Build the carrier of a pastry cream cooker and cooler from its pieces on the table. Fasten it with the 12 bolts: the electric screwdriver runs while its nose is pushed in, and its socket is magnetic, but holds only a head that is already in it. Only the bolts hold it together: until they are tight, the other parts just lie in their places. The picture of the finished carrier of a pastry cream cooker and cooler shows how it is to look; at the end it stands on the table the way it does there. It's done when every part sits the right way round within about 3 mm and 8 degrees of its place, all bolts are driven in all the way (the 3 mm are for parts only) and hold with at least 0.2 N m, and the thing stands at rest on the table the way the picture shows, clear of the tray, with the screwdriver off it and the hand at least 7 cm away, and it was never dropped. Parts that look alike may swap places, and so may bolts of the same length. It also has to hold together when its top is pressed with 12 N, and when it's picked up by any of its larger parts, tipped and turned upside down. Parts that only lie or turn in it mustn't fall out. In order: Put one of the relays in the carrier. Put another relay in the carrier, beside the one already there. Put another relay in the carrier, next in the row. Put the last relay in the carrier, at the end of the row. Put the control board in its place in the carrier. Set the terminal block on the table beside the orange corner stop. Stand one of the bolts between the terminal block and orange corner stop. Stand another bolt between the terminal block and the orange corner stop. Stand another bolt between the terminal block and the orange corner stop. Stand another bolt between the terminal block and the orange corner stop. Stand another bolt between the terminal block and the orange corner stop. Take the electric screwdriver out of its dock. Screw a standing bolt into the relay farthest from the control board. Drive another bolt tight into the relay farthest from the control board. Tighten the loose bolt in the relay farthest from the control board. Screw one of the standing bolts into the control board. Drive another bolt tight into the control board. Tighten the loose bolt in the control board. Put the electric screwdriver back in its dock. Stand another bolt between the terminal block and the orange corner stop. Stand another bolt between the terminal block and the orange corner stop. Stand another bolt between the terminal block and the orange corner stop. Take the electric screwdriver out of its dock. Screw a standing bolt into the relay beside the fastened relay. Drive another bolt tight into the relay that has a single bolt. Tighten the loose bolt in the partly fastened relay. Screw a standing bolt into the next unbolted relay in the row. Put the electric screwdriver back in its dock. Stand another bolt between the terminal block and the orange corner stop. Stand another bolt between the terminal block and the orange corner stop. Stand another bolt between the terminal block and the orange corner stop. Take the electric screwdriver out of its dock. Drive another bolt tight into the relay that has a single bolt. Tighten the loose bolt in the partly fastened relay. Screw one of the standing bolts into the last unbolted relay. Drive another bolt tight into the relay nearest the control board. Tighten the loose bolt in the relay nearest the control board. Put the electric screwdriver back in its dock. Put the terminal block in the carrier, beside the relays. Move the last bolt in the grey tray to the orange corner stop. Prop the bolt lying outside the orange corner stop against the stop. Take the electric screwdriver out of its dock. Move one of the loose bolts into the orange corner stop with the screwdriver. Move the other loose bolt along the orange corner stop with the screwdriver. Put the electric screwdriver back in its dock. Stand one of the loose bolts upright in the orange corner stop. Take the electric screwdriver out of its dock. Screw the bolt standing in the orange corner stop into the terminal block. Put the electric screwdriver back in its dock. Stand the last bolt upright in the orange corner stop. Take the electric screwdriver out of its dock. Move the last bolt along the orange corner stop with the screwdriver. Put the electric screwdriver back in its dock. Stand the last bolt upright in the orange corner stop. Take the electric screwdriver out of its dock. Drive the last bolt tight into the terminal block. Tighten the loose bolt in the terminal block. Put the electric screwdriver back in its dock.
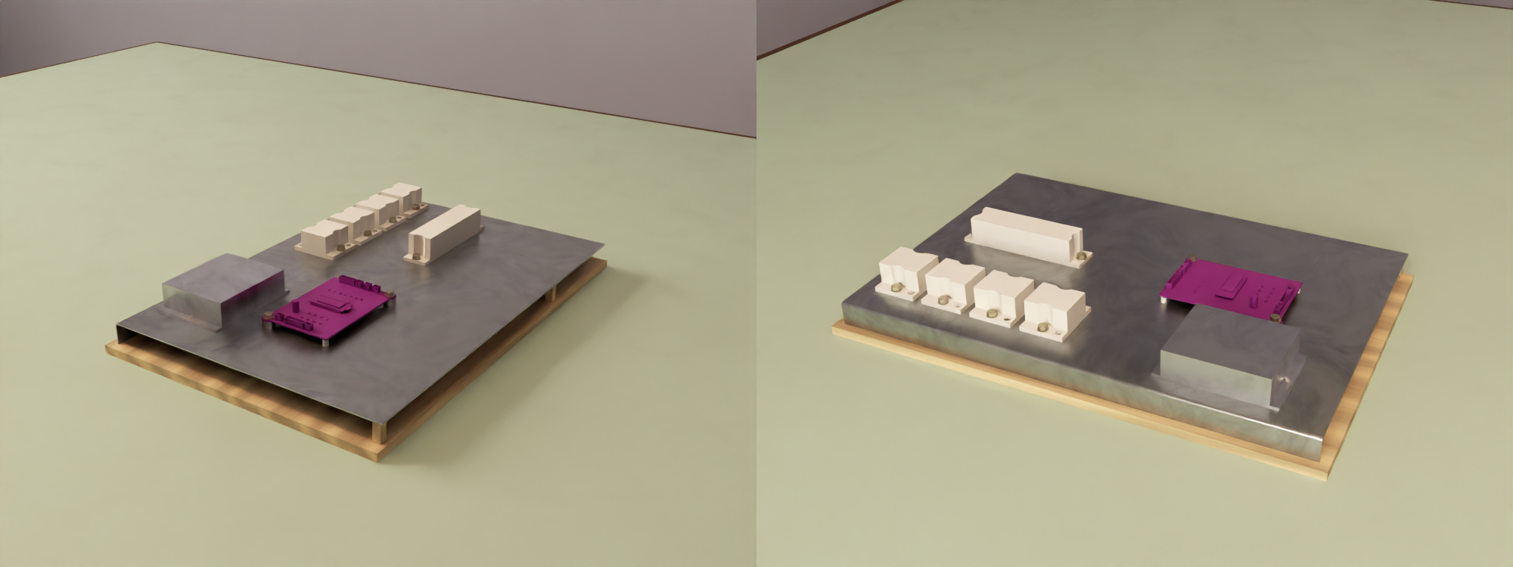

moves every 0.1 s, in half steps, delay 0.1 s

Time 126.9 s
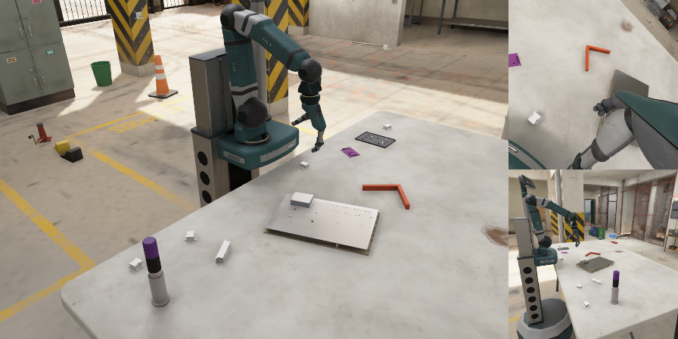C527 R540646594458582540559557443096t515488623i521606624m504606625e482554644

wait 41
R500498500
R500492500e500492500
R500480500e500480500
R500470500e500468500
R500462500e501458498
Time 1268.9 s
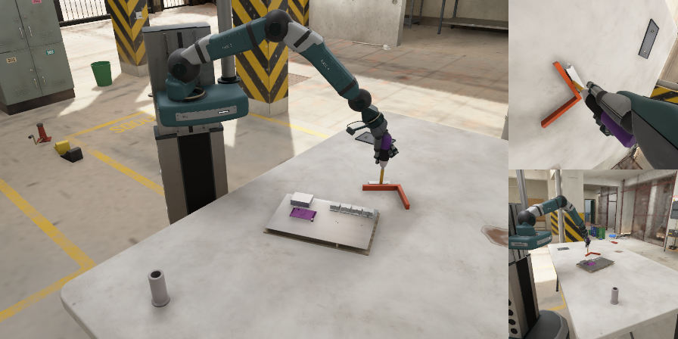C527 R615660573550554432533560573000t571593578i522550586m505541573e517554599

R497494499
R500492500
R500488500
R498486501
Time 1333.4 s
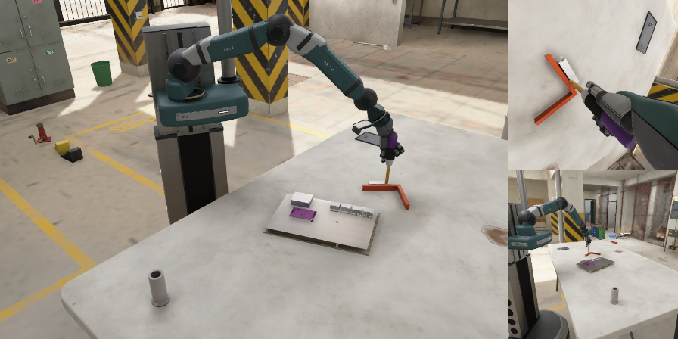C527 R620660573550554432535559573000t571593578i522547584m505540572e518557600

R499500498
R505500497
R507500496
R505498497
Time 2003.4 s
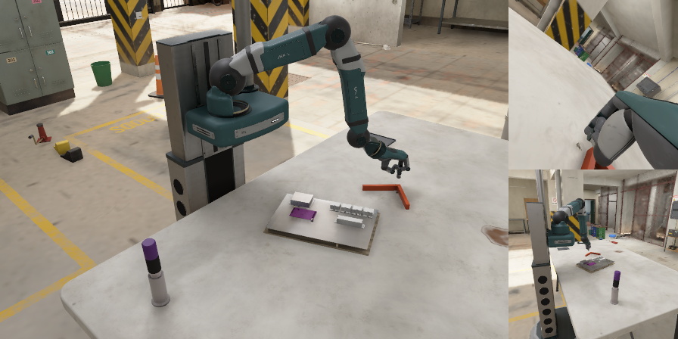C527 R623685588526597502596474507000t521544580i517548624m506544574e558557580

hold
hold
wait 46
R500494500
R500474500
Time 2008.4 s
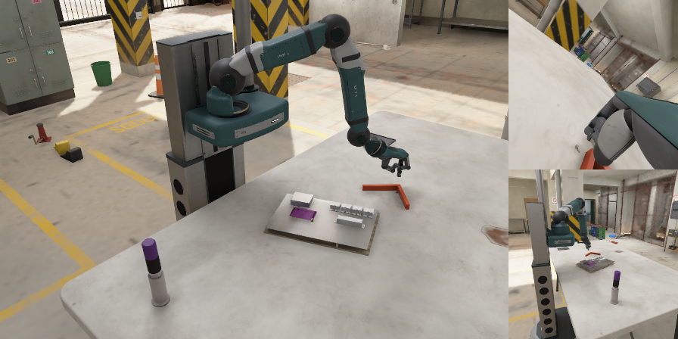C527 R624684589525597502596474507000t521544580i517548624m506544574e558556580

R500454500
R501452502
R501462502
R500480500
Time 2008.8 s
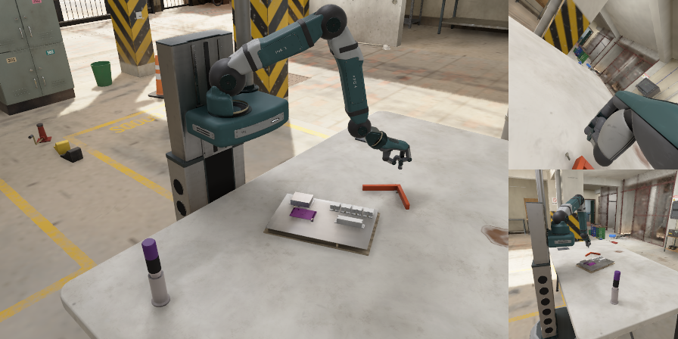C527 R624675589525597502596474507000t521544580i517548624m506544574e554548580

hold
R500500500
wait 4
Rt500500501i500502501
Rt499500513i498514503
Rt497486535i497530505
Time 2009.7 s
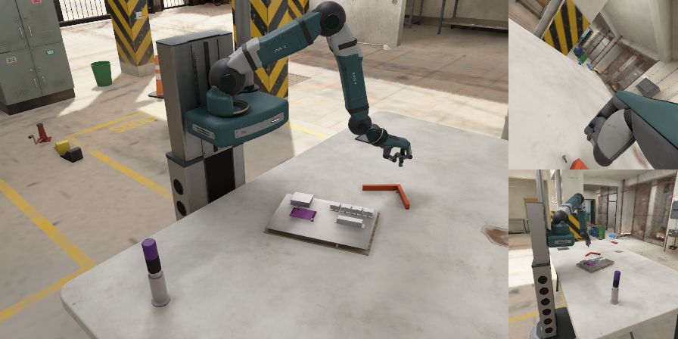C527 R624674589525597502596474507000t521544581i517548625m506544574e554547580

Rt495459542i496549500
Rt495447530i499548497
Rt497455511
Rt499480500
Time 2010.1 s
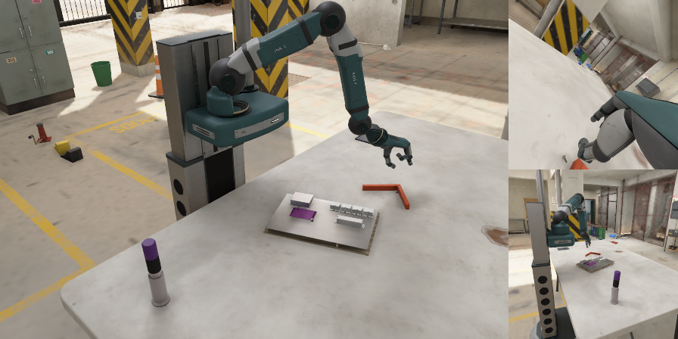C527 R624674589525597502596474507039t516512624i514589628m506544574e554547580

Rt500491498
hold
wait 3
Rt500511501i500487501
hold
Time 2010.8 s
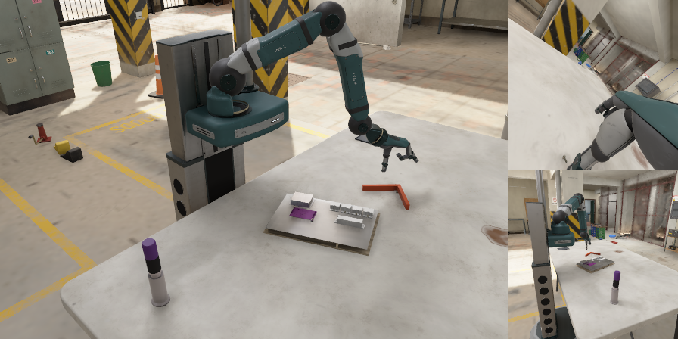C527 R624674589525597502596474507071t515488623i515604624m506544574e554547580

Rt500513501i500488500
Rt500510497i500490489
Rt500511490i501488483
Rt500513483i501489484
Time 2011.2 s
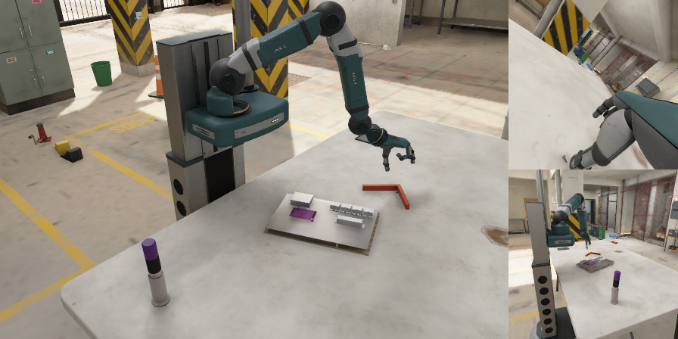C527 R624674589525597502596474507045t515504623i515585621m506544574e554547580

Rt500510485i501491491
Rt501511490i501490497
Rt501511496i501489499
Rt501510499i501488500
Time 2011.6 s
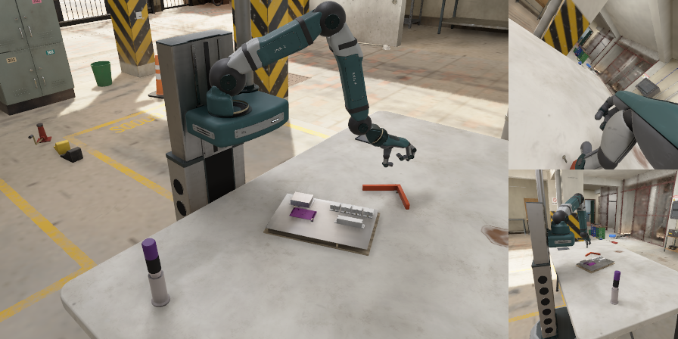C527 R624674589525597502596474507027t516516608i516574608m506544574e554547580

Rt501510500i501489500
Ri501495500
Ri501496500
Rt500506500
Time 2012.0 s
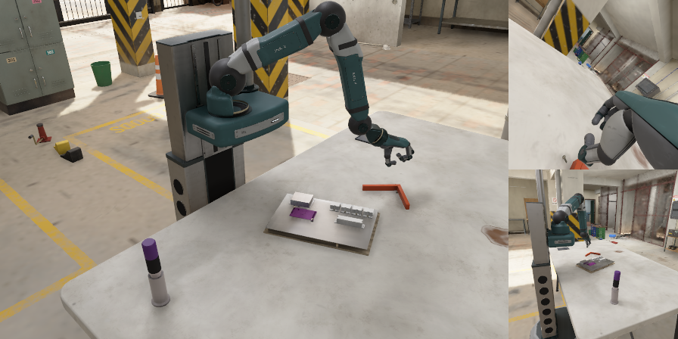C527 R624674589525597502596474507008t517529607i518561608m506544574e554547580

Rt499498499i500497499
Rt500503497i501491496m500500498
Rt501510494i502486492m500500497
Rt502515493i503485491m500500497
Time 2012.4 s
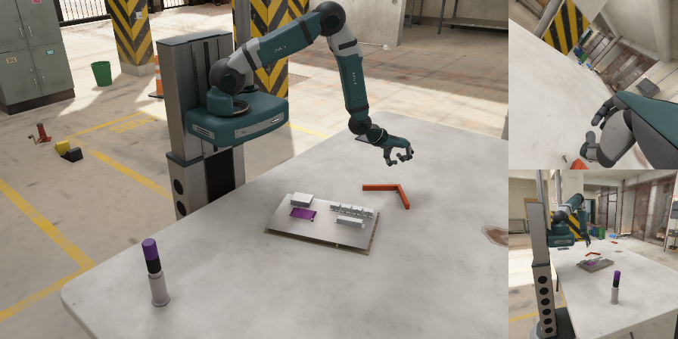C527 R624674589525597502596474507003t517532605i519556606m506543573e554547580

Ri502492496m500500497
Rt500497502i498509505m500500502
Rm500499503
Rt500496503
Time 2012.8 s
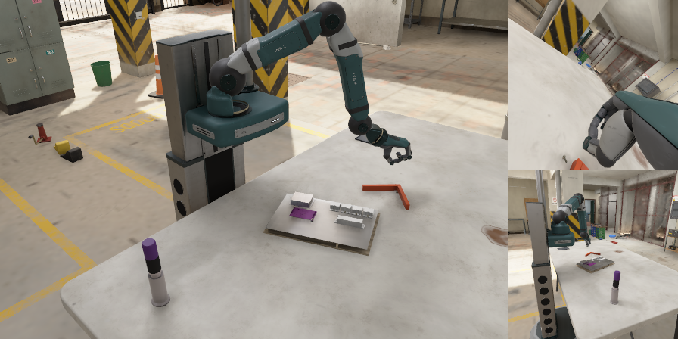C527 R624674589525597502596474507000t518538603i519553605m506543571e554547580

Rm500500502
hold
Rm500501501
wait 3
R499512496495498507500
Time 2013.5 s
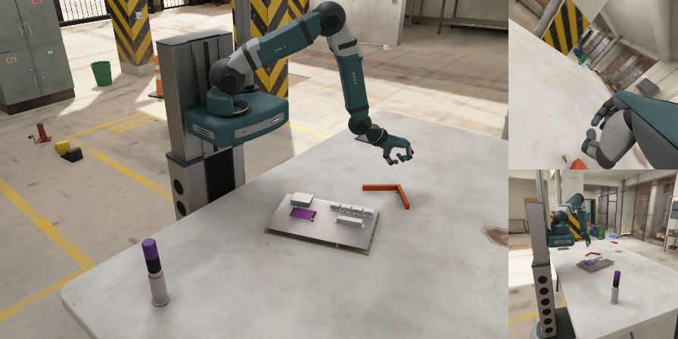C527 R624674589525597502596474507001t518535606i518559608m506543574e554547580

R498530491490494516500
R498546488487490524500
R498554488485488529500
R498550488488490526500
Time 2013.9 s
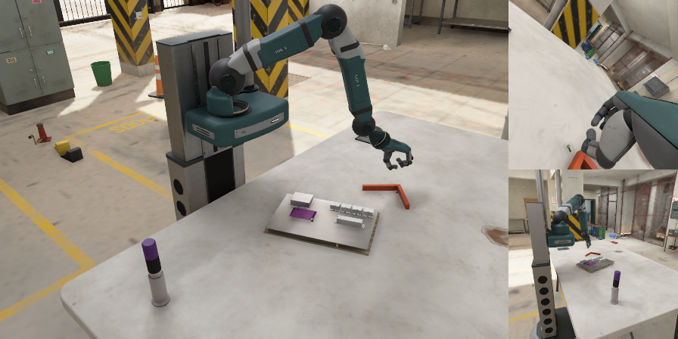C527 R623682587512599495598489514001t518535606i518559608m506543574e556552579

R499538493493494516500
R499522496496496508500
R499508498
hold
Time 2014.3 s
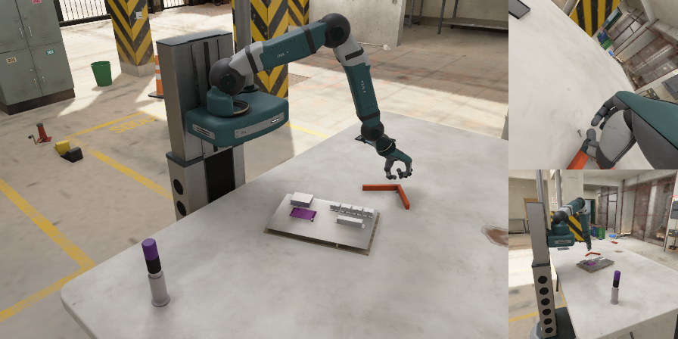C527 R622689585501600491598500518001t518535606i518559608m506543574e558556579

hold
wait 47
R499502498503506500500
R499506498508512501500
R499512498510514502500
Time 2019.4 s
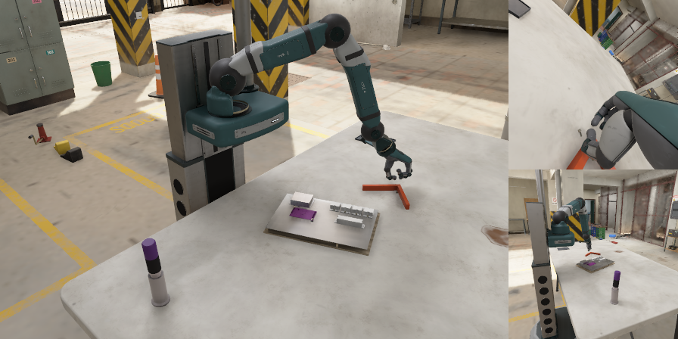C527 R622689585501600493599500516001t518535606i518559608m506543574e558556578

R499518498508512501500
R499520498
R499520498
R500518500
